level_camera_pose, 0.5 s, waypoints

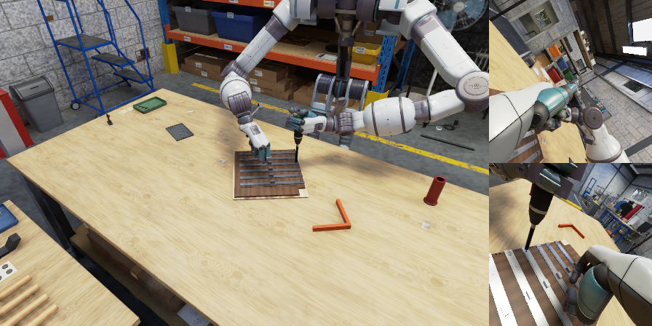R 43 783 1057, 0 100 0, 50 0 -87, 1, tips 24 43 133, 27 74 136, 8 54 93. L 146 611 1133, -85 -9 51, 52 2 86, 0, tips 85 -117 98, 31 -55 95, 7 -48 87. Base. Camera 844, -2 60 80, 100 3 0
R511696514500600500550500413001t500500500i500500500m500500500 L536653533415491551552502586000t500500500i500500500m500500500 B500500500

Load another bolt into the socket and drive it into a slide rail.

L537653534417492556556502583000t498499500i500500497m500498496
